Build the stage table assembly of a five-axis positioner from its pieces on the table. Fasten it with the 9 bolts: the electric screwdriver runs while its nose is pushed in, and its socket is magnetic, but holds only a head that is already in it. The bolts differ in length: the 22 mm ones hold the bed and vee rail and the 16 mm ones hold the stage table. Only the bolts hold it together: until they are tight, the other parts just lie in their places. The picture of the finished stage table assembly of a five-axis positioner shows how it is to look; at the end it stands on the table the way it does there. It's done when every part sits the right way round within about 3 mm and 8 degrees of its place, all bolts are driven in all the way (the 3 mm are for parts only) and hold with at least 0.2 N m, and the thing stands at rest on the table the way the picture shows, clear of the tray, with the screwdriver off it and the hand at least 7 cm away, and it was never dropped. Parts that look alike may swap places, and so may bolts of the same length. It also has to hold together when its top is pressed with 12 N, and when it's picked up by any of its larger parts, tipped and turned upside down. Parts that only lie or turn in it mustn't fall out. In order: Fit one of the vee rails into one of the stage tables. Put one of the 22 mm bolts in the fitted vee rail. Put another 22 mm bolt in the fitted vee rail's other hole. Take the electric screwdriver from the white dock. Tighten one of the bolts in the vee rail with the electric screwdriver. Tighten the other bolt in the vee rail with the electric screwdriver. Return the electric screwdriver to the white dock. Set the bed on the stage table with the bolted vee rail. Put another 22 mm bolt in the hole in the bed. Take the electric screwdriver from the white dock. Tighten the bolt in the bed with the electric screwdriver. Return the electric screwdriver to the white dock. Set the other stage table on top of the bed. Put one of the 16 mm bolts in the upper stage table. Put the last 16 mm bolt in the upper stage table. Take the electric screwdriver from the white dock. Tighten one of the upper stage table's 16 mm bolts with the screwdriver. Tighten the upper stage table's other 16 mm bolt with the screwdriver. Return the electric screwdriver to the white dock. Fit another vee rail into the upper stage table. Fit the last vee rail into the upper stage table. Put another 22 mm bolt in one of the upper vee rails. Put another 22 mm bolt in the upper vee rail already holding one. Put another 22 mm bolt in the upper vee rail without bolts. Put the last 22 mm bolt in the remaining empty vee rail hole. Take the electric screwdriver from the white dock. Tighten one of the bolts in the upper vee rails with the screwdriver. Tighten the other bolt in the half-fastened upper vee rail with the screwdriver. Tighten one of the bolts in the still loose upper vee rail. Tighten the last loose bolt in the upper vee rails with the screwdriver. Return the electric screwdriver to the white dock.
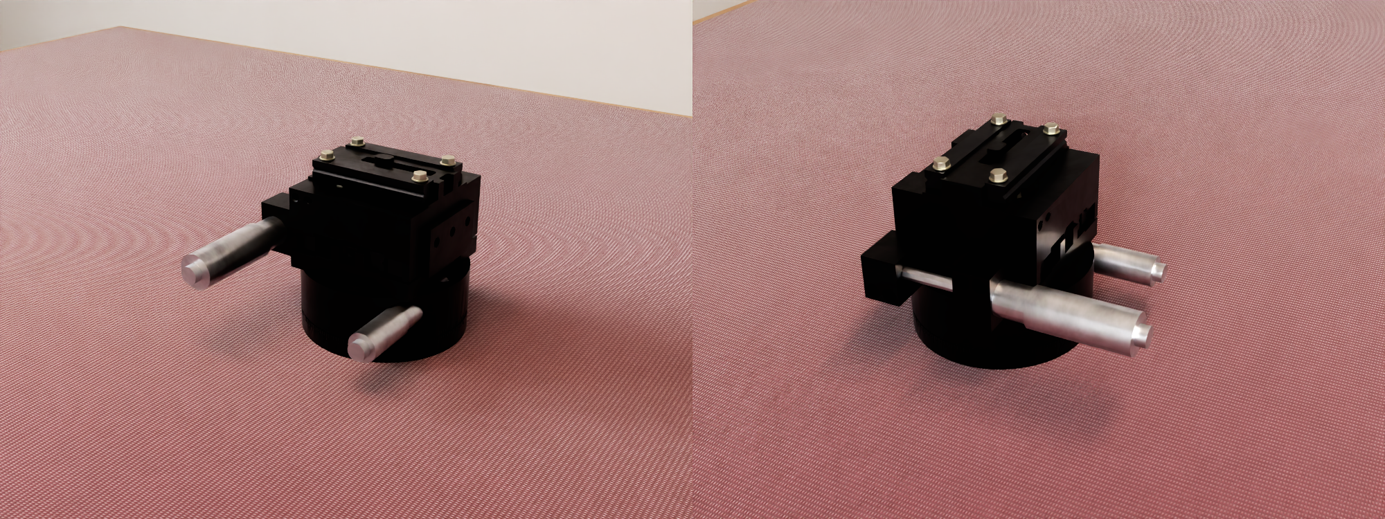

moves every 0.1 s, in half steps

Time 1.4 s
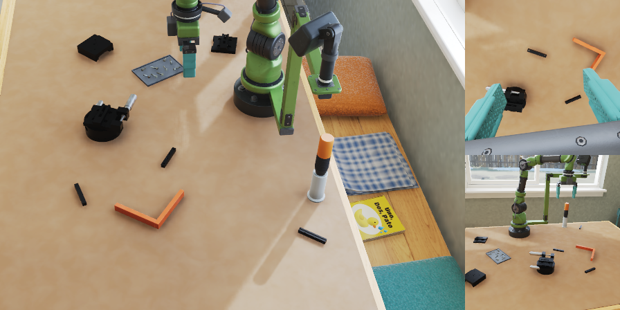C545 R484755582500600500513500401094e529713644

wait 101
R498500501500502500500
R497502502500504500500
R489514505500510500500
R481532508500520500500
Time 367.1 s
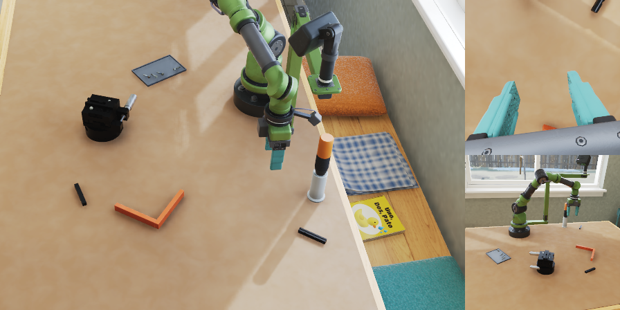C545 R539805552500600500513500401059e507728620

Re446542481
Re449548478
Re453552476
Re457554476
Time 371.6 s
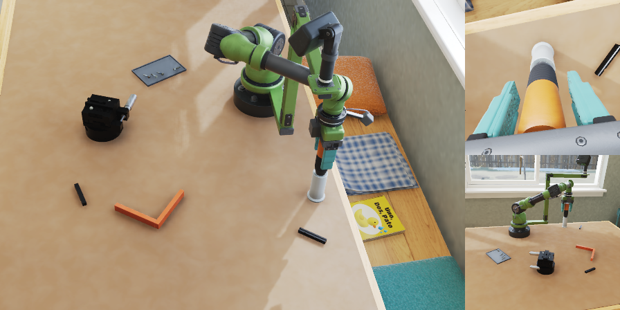C545 R572808557500600500513500401059e505749597

R500510500
R500506500
R500504500
R500504500
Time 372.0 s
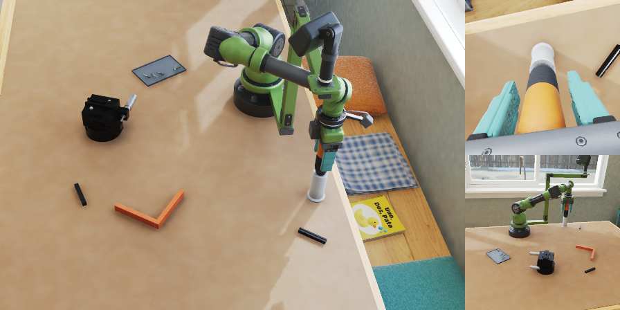C545 R572810557500600500513500401059e505751597

hold
hold
R500500500500500500460
R500500500500500500460
R500500500500500500460
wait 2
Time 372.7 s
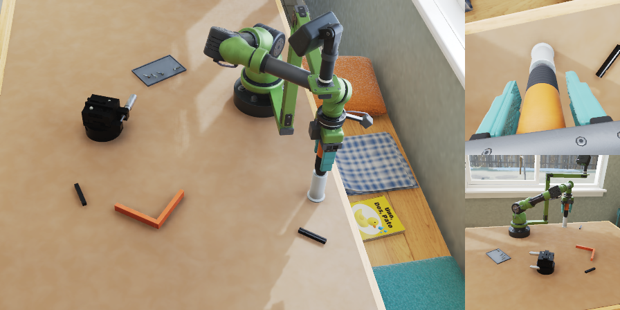C545 R572810557500600500513500401056e505751596

R500498500500500500460
R500498500500500500464
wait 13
R500496500
R500492500
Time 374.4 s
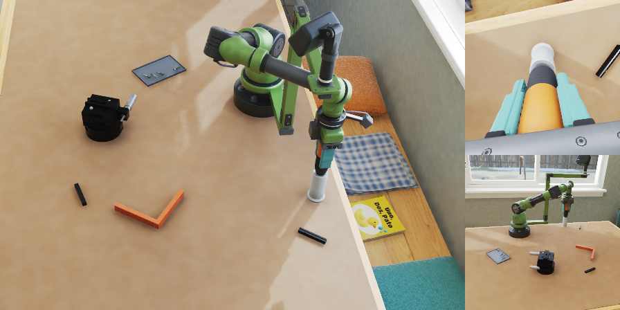C545 R572810557500600500513500401036e505751596

R500486500
R498482501499500498500
R493482500500500493500
R489486498503500486500
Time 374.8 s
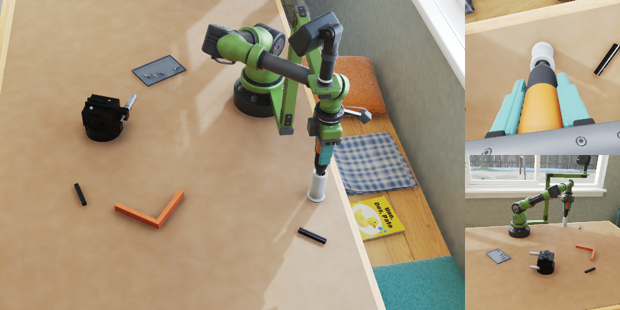C545 R571807557504600500513500401036e503750598

R486488497503500483500
R484488498503500483500
R484486498503500483500
R484486498502500484500
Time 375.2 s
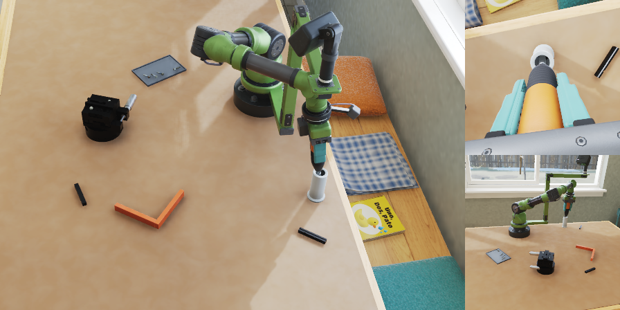C545 R567804556517599503513500401036e496753600

R484484498500500486500
R486482497501500487500e475518509
R486480497502500489500
R484478498502500489500
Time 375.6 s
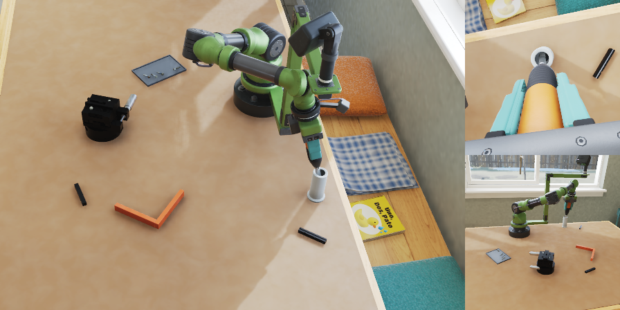C545 R564800556527596504513500401036e491757603

R484474498502500489500
R486470497501500490500
R487466499502500492500
R487464499502500492500
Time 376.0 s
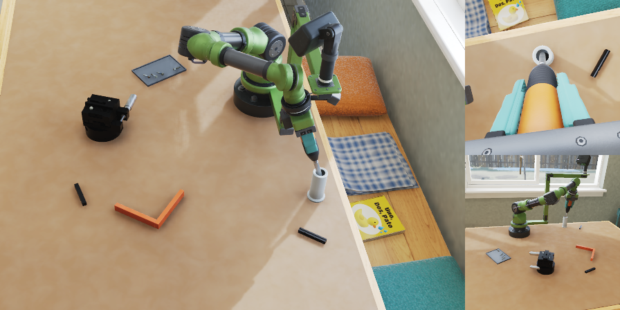C545 R562795555533594504513500401036e488757606

R489462498502500492500
R490460499501500494500e497494507
R494472499
hold
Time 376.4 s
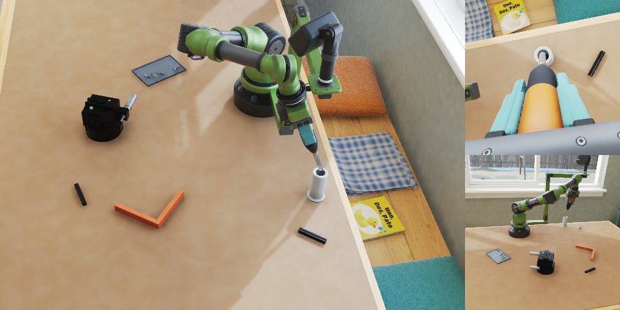C545 R560788555537593505513500401036e487755607

R500498500
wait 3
R500498500499500498500
hold
hold
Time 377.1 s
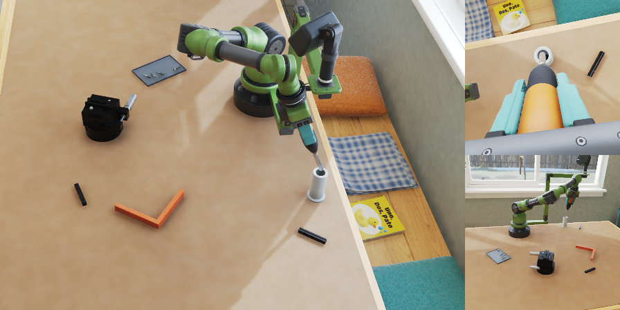C545 R560788555537593505513500401036e487756607

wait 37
R494498499
R487496499
R472496497
R450498493
